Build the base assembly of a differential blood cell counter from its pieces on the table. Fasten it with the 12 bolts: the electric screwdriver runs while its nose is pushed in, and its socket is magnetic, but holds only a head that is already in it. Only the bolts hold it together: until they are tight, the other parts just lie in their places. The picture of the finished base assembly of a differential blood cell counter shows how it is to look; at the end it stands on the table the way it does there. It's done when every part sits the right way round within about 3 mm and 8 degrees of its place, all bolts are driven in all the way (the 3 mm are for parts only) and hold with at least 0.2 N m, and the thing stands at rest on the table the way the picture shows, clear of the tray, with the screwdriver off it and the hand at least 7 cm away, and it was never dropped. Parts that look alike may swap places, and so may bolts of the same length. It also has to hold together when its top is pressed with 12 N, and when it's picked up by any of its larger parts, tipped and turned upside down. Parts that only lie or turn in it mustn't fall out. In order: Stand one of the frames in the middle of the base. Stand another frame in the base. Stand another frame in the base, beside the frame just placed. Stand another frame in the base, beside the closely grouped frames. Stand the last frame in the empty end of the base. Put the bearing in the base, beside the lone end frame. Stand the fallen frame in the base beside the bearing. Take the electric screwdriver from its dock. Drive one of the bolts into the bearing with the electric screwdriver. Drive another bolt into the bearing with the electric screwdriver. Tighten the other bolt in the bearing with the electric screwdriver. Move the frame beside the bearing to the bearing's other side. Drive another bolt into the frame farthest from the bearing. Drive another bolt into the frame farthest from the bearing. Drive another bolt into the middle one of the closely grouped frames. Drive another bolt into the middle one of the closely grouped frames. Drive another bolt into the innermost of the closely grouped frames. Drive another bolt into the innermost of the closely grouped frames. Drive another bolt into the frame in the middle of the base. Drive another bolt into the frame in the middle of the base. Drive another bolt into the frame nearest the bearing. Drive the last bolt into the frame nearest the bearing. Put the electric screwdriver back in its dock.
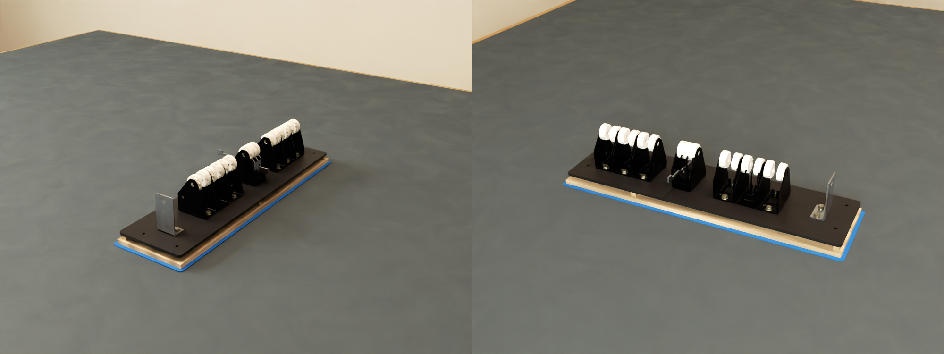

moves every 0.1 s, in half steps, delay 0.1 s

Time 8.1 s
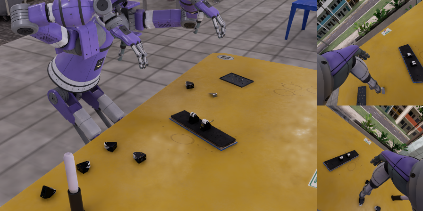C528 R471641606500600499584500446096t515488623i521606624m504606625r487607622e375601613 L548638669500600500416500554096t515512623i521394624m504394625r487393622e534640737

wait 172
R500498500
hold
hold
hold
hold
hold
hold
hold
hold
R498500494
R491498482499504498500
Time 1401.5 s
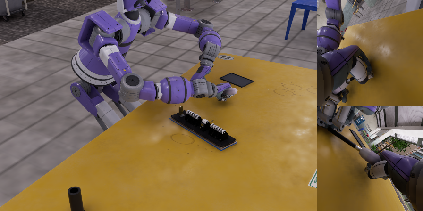C528 R575721668554583509552458574000t535565602i520540565m506539565r490537559e467681630 L544724693518595476579500561000t518459606i519446607m506455563r490457556e555673791

R501504502
R498504499
R494502500i501506493m499508495
R493502504
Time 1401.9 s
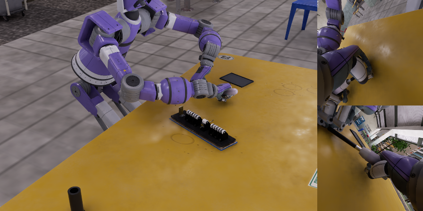C528 R575721668554583510552457574000t535565602i520540566m506539565r490537559e466682630 L544724693518595476579500561000t518459605i519446607m506455563r490457556e555673791

R494502508
R493502510m500508494
R493504510 L500502500499500498500
R493504510
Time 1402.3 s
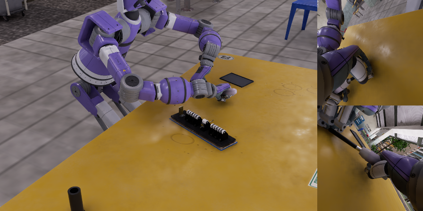C528 R574721669554583510552457574000t535565602i520540565m505539565r490537559e466681630 L544724694518595476579500561000t519459605i519446607m506455563r490457556e555673791

R494504510 Lt499497498
R497502511 L504502499
R499504511
R500506508
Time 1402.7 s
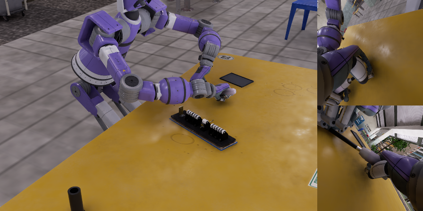C528 R574722670554583510552457574000t535565602i520540565m505539565r490537559e466681630 L543724694518595476579500561000t519459605i519447606m506455563r490457556e555674791

R497506505r500507494
R496506501m501508494
R494506500i501506493 Lm500500501r500500501
R492504502 Lt498498499i500502500
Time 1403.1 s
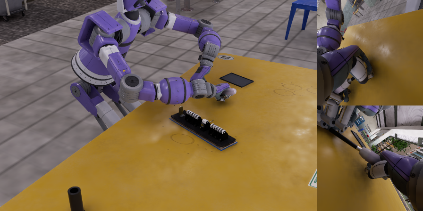C528 R574722669554584510552457574000t535565602i520540565m506539565r490537559e466682630 L543724694518595476579500561000t519459605i519447606m506455563r490457556e555674791

R492502502 Lm500500502r500501502
R495500504
R496498507
R496498509
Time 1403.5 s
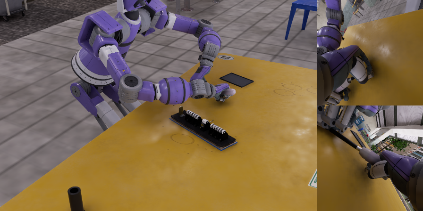C528 R573722669554584510553457573000t535565602i520540565m506539565r490537558e465681629 L543724694518595476579500561000t519458605i519447606m506455564r490458558e555674791

R499498511
Rm500508495 Lm500501501
R498502509r499507495
R500504506 Lm500500501
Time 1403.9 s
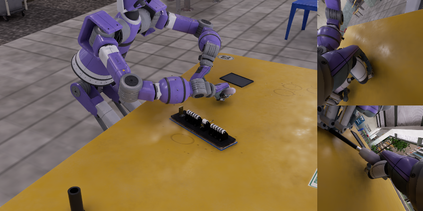C528 R573721670554583509552458574000t535565602i520540565m506539565r490537558e465681630 L543724694518595476579500561000t519458605i519447606m506456565r490458558e555674791

R501504504
R501502498
R503500495m499508494
R505498495
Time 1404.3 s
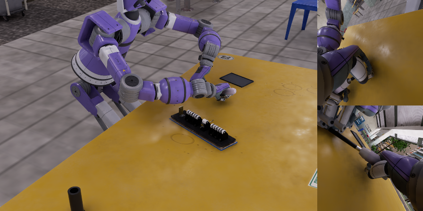C528 R574721669554583510552457574000t535565602i520540565m506539565r490537559e466682630 L543724694518595476579500561000t519458605i519447607m506456566r490458558e555674791

R505498495
hold
L502500499
R500498500 L502502499t499497498
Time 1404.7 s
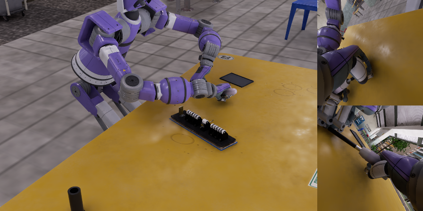C528 R575721668554583509552458574000t535565602i520540565m505539565r490537559e466681630 L544724694518595476579500561000t518458605i519447607m506456566r490458558e555674791

Rm500508495
Li500503499
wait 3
Lt500499500i500501500
Rm501508494 Lt500501500i500499500
hold
Lt500502500i500498500
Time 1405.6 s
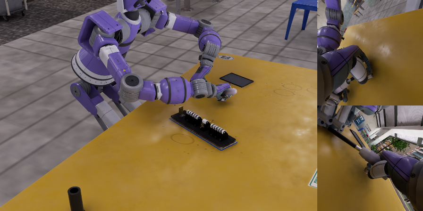C528 R575721668555583509552458574000t535565602i520540565m506539565r490537559e466681630 L544724694519595476579500561000t518459605i519446606m506456566r490458558e555674791

Lt500503500i500497500
Lt499504500i499496501
Lt499504500i499495501
hold
Lt500501500
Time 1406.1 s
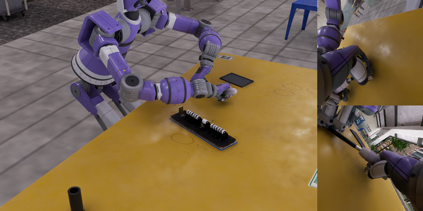C528 R575721668555583509552458574000t535565602i520540565m506539565r490537559e466681630 L544724694519595476579500561000t517463605i519443606m506456566r490458558e555674791

Rm499508495 Li499498501
Li499498501
Lt500499500
Ri500506493
Li499498502
Li499499502
hold
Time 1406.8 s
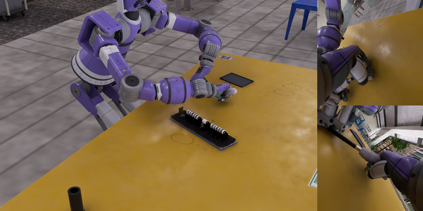C528 R575721668555583509552458574000t535565602i520540565m505539565r490537559e466681630 L544724694519595476579500561000t517463605i518442607m506456566r490458558e555674791

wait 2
R501498498
R509494489
R517488481m501508494
R527480470i501506493
R534478464
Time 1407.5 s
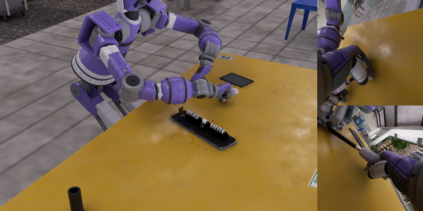C528 R578719665555583509552458574000t535565602i520540565m506539565r490537559e468681631 L544724694519595476579500561000t517463605i518442607m506456566r490458558e555674791

R537476461
R534478464
R529480469
R519486478
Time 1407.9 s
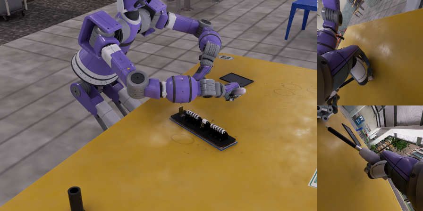C528 R585715657555583509552458574000t535565602i520540565m506539565r490537559e475679635 L544724694519595476579500561000t517463605i518442607m506456566r490458558e555673791

R509494489 Li499499501
Rm499508494
hold
hold
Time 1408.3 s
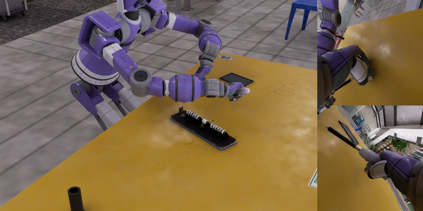C528 R586714656555583509552458574000t535565602i520540565m505539565r490537559e476678635 L544724694519595476579500561000t517463605i518442607m506456566r490458558e555674791

hold
hold
hold
Rm500508495 Li499499500
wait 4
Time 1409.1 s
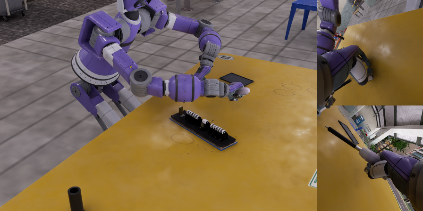C528 R586714656555583509552458574000t535565602i520540565m506539565r490537559e476678635 L544724694519595476579500561000t517463605i518442607m506456566r490458558e555674791

hold
hold
hold
Rm501508494
Li499500501
hold
hold
hold
hold
Rm500508495
hold
hold
Rm499508494
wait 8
Ri500506493
hold
hold
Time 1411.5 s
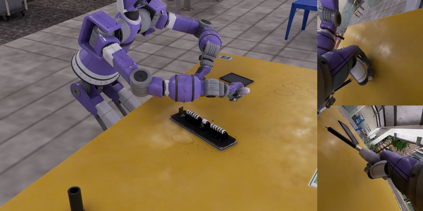C528 R586714656555583509552458574000t535565602i520540565m506539565r490537559e476678635 L544724694519595476579500561000t517463605i518442607m506456566r490458558e555674791

Rm501508495
hold
hold
hold
hold
Ri501506493
hold
hold
Rm499508494 Li500500501
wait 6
Li499500500
hold
hold
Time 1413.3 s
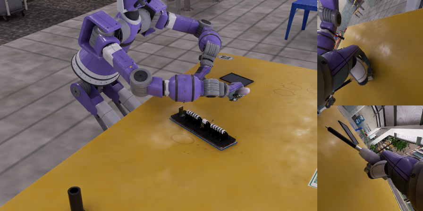C528 R586714656555583509552458574000t535565602i520540565m505539565r490537559e476678635 L544724694519595476579500561000t517463605i518442607m506456566r490458558e555674791

Rm501508495
L500502500
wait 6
Rm499508494
hold
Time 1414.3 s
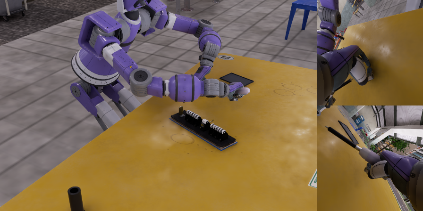C528 R586714656555583509552458574000t535565602i520540565m505539565r490537559e476678635 L544724693519595476579500561000t517463605i518442607m506456566r490458558e555674791

Rr500508495
hold
R501490498 L501494502
R506476490 L500478506502498499500
R497458480498494494500 L506460521504486501500t500501500m500500501r500500501
R469446471494484485500 L518450543511468501500i500499500m500502504r500501504e501458539
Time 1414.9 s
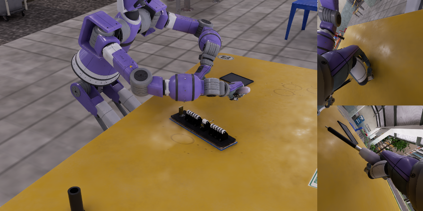C528 R586710654556582510550457575000t535565602i520540565m505539565r491537559e477676635 L544720695519596478577499564000t517463605i518442607m506456566r490458558e555672792

R444438462492478477500r499507495 L533444559515454502500t500502501m500501504r500501505
R428436458490474472500 L540440568516446504500r500501505
R425440461487474466500 L540440568514444506500m500500502r500501504
R425440461485474463500 L542442569514442505500m500500502r500501503
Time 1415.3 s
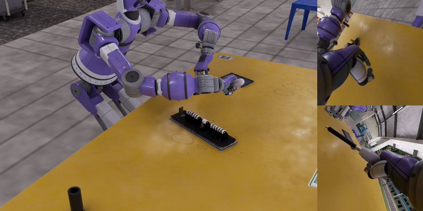C528 R575699647567573513532456584000t535565602i520540565m505539565r490537559e464677627 L551709707522597493554494584001t517465606i518441607m506457570r490459563e553662804

R425440461482474459500m501508494 L542442569510440506500m500500502
R424442457481476455500 L544442569506438507500m500500502r500500501
R426444458481478453500 L542444567504440505500m500500502
R424442459478478450500 L542444569502438506500m500500502
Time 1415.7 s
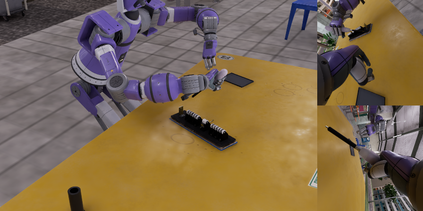C528 R561686639584552517504462593000t535565602i520540565m506539565r490537559e450678622 L560698722517598507514490598001t517465606i518441607m506457572r490460566e548654816

R424442459475478447500 L540444570498438507500
R424444459473480447500 L540446568495440505500m500499501
R429450462473482447500 L539446566493440506500
R434454462473484449500 L540446568489440505500
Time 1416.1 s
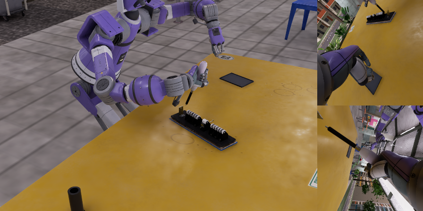C528 R546673631595522523480483597000t535565602i520540565m506539565r490537559e440679621 L568686736509599511472492596001t517465606i518441607m507457574r490460566e540649827

R448480471478488458500m499508495 L540448568487442506500
R469516484487492475500 L537450565487444504500
R488542495495496489500r499507494 L532458555488452503500
R499544498499498498500 L523470539490466503500
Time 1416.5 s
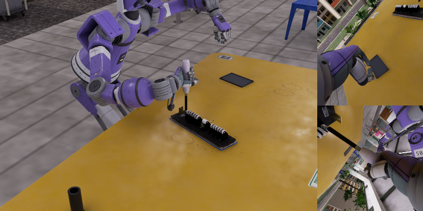C528 R536672626596501529471503596000t535565602i520540565m505539565r490537559e436682621 L576675751501600503433499574001t517465606i518441607m507456574r490460566e531645834

R500532500 L515482525494478502500
R500516500 L505492511
L501498502500498500500
L500500500
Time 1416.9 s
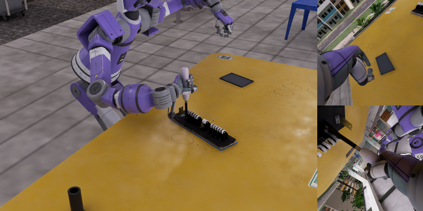C528 R537677626595500530470503595000t535565602i520540565m505539565r490537559e436683622 L578672754500600500426500567001t517465606i518441607m507456574r490460566e529644836

hold
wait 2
Rm500508494
hold
hold
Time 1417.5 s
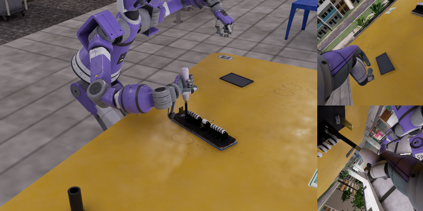C528 R537676626595501530470503595000t535565602i520540565m505539565r490537558e436683622 L578672754500600500426500568001t517465606i518441607m507456574r490460566e529644836

hold
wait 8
Rm501508495
hold
hold
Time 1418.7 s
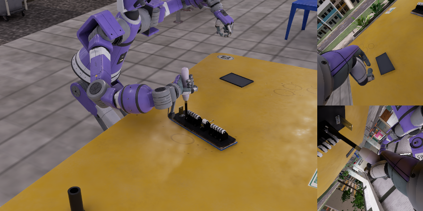C528 R537676626595501530470503595000t535565602i520540565m506539565r490537559e436683622 L578672754500600500426500568001t517465606i518441607m507456574r490460566e529644836

Rm500508495r500508495
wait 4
Ri500506493m499508494r499507495
hold
R499500502
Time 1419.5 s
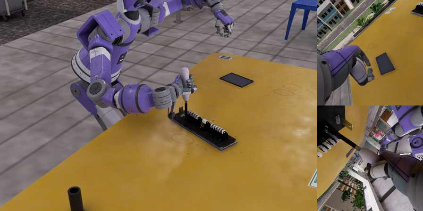C528 R537676626595501530470503595000t535565602i520540565m505539565r490537559e436683622 L578672754500600500426500568001t517465606i518441607m507456574r490460566e529644836

R499502504
R502506506
R504510505
R505510503
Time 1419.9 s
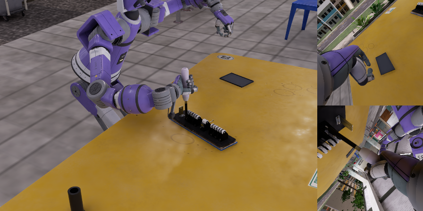C528 R537678627595501530470503595000t535565602i520540565m505539565r490537559e436684623 L578672754500600500426500568001t517465606i518441607m507456574r490460566e529644836

R502508501
R501506502
R501506502i501506493
hold
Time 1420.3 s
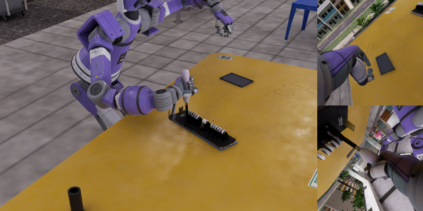C528 R537679627595501530470503595000t535565602i520540565m505539565r490537559e436685623 L578672754500600500426500568001t517465606i518441607m507456574r490460566e529644836

R500504500
R500504500
R500504500
hold
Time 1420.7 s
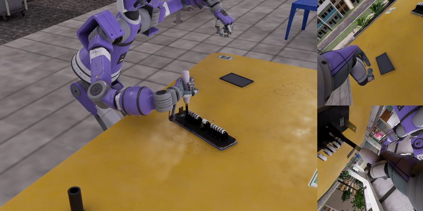C528 R537680627595501530470503595000t535565602i520540565m505539565r490537559e436685623 L578672754500600500426500568001t517465606i518441607m507456574r490460566e529644836

hold
Rr499507494
hold
hold
Rm501508495
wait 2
R500500500
R501504502
R503506503
